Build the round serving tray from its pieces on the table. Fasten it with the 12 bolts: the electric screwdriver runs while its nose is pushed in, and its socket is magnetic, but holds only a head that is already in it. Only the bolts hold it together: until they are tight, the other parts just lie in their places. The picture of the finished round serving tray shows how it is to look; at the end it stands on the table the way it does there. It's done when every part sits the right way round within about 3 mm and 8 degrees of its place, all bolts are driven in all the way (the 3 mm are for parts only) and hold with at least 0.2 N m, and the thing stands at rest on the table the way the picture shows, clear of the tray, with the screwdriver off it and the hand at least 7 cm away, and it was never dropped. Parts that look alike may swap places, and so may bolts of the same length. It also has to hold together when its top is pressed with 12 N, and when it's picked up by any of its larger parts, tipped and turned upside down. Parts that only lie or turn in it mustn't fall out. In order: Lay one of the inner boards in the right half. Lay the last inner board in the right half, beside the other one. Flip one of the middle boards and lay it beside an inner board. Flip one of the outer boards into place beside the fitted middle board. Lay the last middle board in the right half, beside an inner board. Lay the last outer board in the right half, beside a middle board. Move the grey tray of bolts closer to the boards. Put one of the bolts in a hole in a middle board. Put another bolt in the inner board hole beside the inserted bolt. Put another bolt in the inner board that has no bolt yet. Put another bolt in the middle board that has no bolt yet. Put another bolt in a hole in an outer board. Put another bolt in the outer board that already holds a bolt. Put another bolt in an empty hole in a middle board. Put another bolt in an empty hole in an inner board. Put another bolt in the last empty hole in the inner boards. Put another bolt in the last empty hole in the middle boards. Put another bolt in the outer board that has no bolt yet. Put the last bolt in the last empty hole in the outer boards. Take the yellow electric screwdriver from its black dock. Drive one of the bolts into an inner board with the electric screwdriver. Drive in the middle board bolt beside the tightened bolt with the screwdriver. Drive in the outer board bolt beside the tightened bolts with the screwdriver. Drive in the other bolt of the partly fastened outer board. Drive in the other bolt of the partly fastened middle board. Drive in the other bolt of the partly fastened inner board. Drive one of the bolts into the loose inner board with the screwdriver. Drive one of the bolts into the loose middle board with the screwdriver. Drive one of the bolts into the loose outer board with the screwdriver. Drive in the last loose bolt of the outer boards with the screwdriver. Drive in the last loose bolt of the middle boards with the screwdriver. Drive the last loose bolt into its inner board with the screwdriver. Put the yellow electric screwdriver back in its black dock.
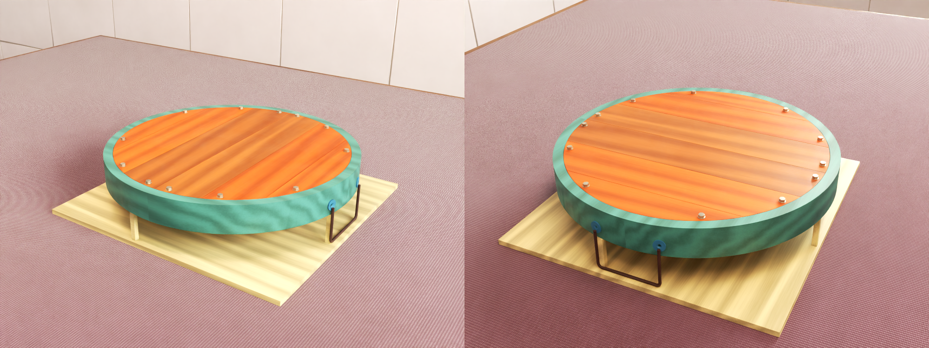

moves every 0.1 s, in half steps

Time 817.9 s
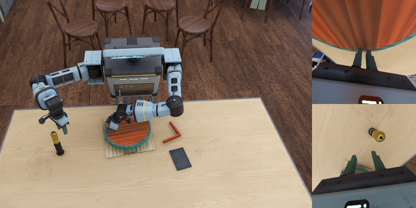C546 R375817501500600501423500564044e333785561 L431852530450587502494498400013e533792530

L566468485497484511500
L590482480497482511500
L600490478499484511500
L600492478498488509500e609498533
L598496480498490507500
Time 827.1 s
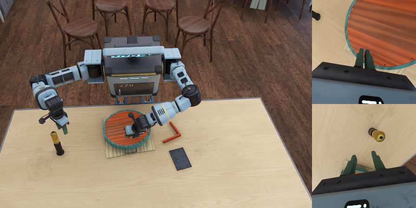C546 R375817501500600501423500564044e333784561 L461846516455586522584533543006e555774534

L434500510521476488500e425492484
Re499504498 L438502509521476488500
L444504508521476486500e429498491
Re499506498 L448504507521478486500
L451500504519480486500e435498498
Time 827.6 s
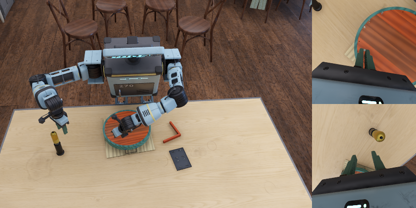C546 R375817501500600501423500564044e333784561 L445847518460587531574511566006e535774530

L461516509519480486500
L466502499513482488500
L476514503512486490500
L478516502507492494500
L482522501503496497500
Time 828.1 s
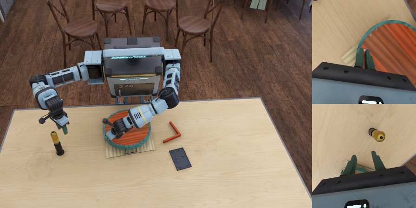C546 R375817501500600501423500564044e333784561 L437850519464586535566496575006e523777530

L490524501e489530499
Re500504500 L496522499
L499514498
hold
L499496498
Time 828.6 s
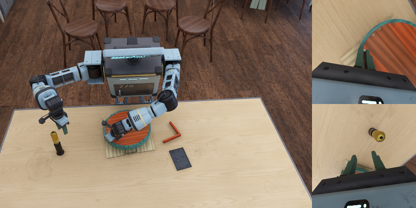C546 R375817501500600501423500564044e333785561 L436854519464586535565496576006e521782530

hold
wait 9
L498502501
L499504502
L499504502
L500504500
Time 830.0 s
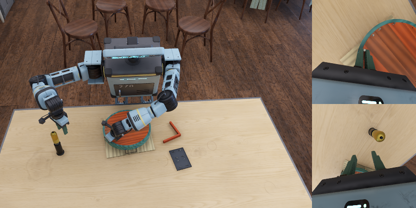C546 R375817501500600501423500564044e333785561 L435855519464586535565496576006e521782530

L501504498
L501502496
L503504497
L504504499
L505504503
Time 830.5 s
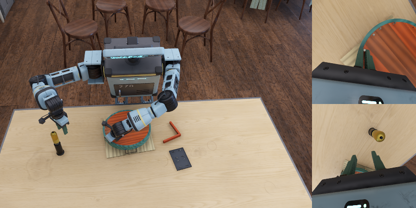C546 R375817501500600501423500564044e333785561 L436855518464586535565496576006e522782530

L504504505
L502504506
L499504504
L497504503
L496502501
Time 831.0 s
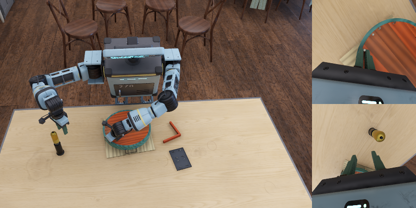C546 R375817501500600501423500564044e333785561 L436855519464586535565496576006e522782530

L498500499
hold
L501500498
hold
L500500500
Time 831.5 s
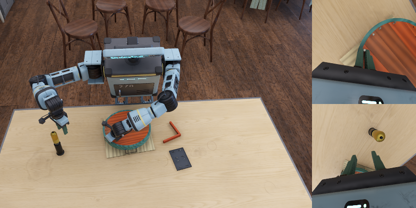C546 R375817501500600501423500564044e333785561 L436855519464586535565496576006e521783530

L501500502
L501502502
hold
L500502500
hold
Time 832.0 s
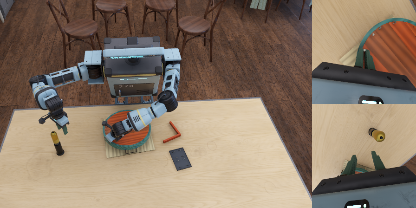C546 R375817501500600501423500564044e333785561 L436856519464586535565496576006e522783530

hold
hold
hold
hold
hold
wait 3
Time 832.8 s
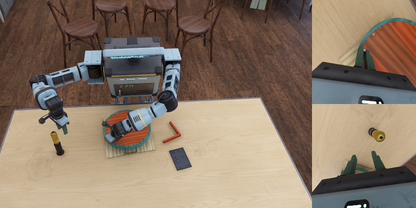C546 R375817501500600501423500564044e333785561 L436856519464586535565496576006e521783530

hold
hold
hold
hold
hold
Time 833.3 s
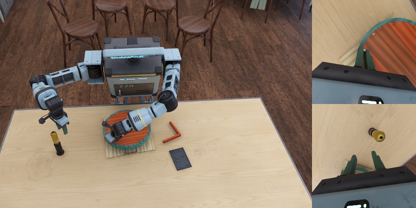C546 R375817501500600501423500564044e333785561 L436856519464586535565496576006e521783530

hold
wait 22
L500500500500500500514
L500500500500500500507
hold
hold
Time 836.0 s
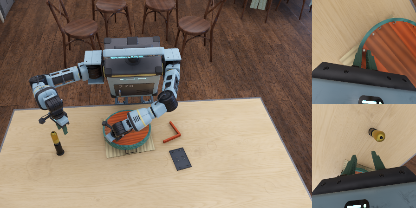C546 R375817501500600501423500564044e333785561 L436856519464586535565496576013e522783530

L500498500
L506480500499494502500
L518464497499488504500
L540464488498478507500
L562474482498468509500
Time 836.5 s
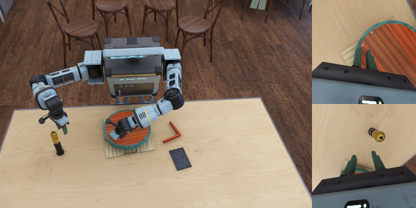C546 R375817501500600501423500564044e333785561 L442849517457585529555500583013e530778530

L581482479499468513500e609470510
L593488477499470513500
L600492478499472513500
L601494475499474513500
L603500475501476512500
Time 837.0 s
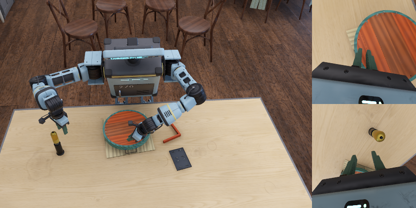C546 R375817501500600501423500564044e333786561 L468847511441579514529506595013e561774536

L601502475503478512500e596512543
Re501494502 L599502474503480510500
L601502473501480510500e581522552
L600504471501480512500
L604514477505480511500
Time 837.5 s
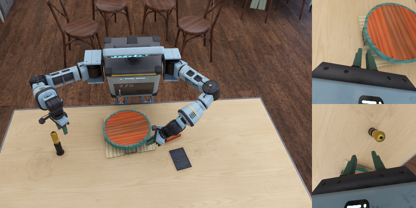C546 R375817501500600501423500564044e333785561 L496847504430572502509506599013e586780550

L602506473503480512500
L599510474503482512500
L601514473504482513500e543528550
L599516476502482514500
L597520476502480514500
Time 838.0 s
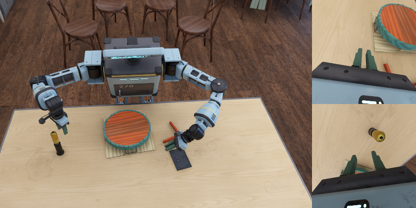C546 R375817501500600501423500564044e333786561 L524851497423563491490503599013e600788564

L589526477504482513500e521546538
L572542482503488510500e509554524
L556554486502492506500e500554515
L535560492
L517562495
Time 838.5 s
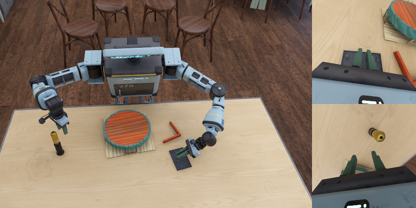C546 R375817501500600501423500564044e333785561 L540864493420558485482500598013e602801570

L507554494e486540494
L503544495
L501532498
L501520498
L500510500
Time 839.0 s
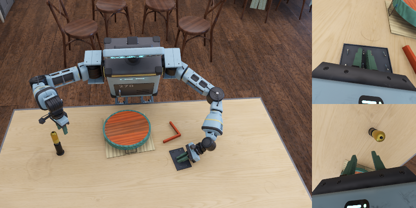C546 R375817501500600501423500564044e333786561 L541873492420558485482500598013e599809569

hold
hold
hold
hold
hold
L500502500
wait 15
L498502499
hold
hold
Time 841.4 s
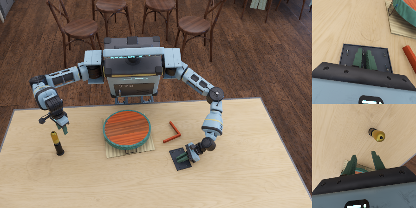C546 R375817501500600501423500564044e333786561 L540873492420558485482500598013e598809569

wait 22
L500502500502500499487
hold
L500502500500500500500
hold
hold
hold
hold
hold
hold
hold
hold
hold
hold
hold
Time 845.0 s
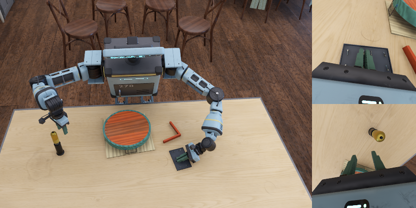C546 R375817501500600501423500564044e333786561 L540873492420558485482500598006e598809568

L498484501
L498458501
L496438499493504496500
L489434499483508490500
L484446502477512486500
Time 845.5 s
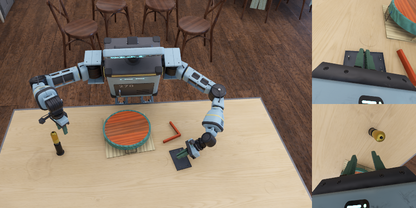C546 R375817501500600501423500564044e333786561 L539862492421560484485507599006e602803571

L481458506475516484500
L477468507473516485500
L473474506472516483500
L469476507474518482500
L465478508474518482500
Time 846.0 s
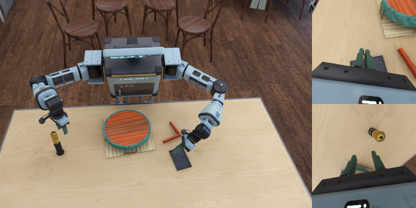C546 R375817501500600501423500564044e333786561 L532853494429567479503533594006e604797572

L461482509474516482500
L459486510476518482500
L455488511477518479500
L455488509477518479500
L453488509477520479500e487478477
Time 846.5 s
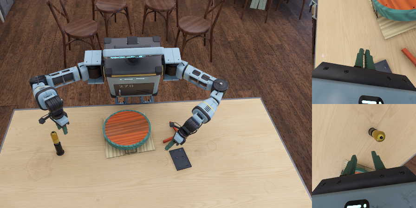C546 R375817501500600501423500564044e333786561 L521849496438574474526551582006e602793569

L451492510478520481500
L446492509477520479500
L445494512479520479500
L446494513481520478500
L448494513481520478500e468480461
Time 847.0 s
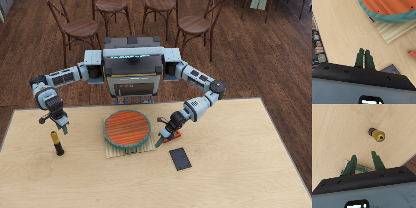C546 R375817501500600501423500564044e333785561 L506847499448580469552558563006e596789560

L445494512481522478500
L441496513481522478500
L441498513483522478500
L444498514483522478500e449480454
Re500500500 L446500513485522477500
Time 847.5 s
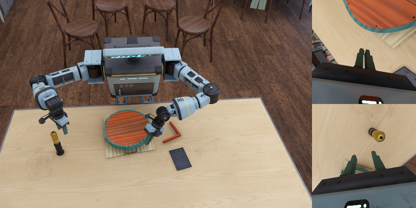C546 R375817501500600501423500564044e333786561 L491846502458584465575553539006e584784548

L445500512485522477500
L443496510485524477500
L442502515487524477500
L443500512487524477500
L445500512487524477500
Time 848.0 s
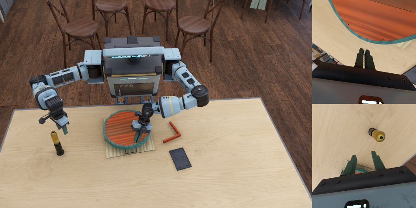C546 R375817501500600501423500564044e333785561 L475846506469587462591538514006e566779537

L447502511489524476500
L449504510489524476500e423476478
L453504511491524476500
L459504510491524476500
L463508509491522477500
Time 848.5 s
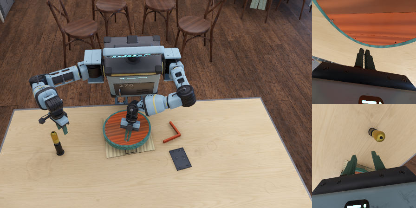C546 R375817501500600501423500564044e333784561 L462847509481589459598516489006e545773532

L467506507494520481500
L471506506495518483500
L476508505496516485500
L481514506497510488500
L481524506498504494500e468506499
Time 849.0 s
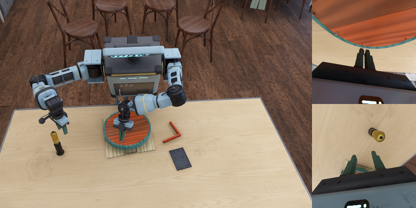C546 R375817501500600501423500564044e333784561 L454849510489590457596500474006e532772531

L485526506499502498500
L495522504
L499514502
hold
hold
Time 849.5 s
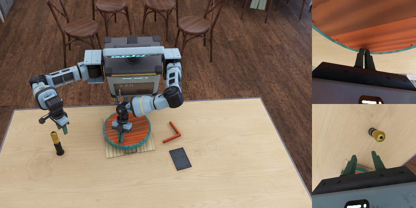C546 R375817501500600501423500564044e333785561 L452854511489590457596499473006e529775530

hold
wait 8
L499500498
L501502496
L503504495
L503504495
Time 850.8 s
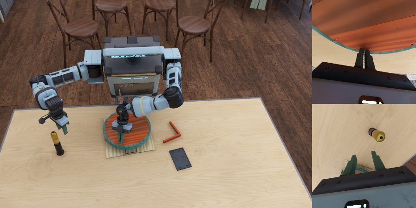C546 R375817501500600501423500564044e333785561 L453855510489590457596499473006e529775530

hold
L502502501
hold
L499504504
hold
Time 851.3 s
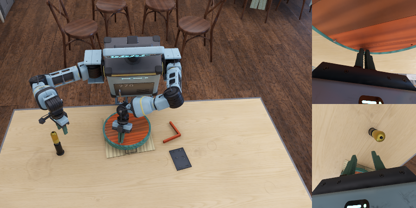C546 R375817501500600501423500564044e333785561 L453855510489589456596499473006e530775530

L495502504
L494502502
L495504497
hold
L501500496
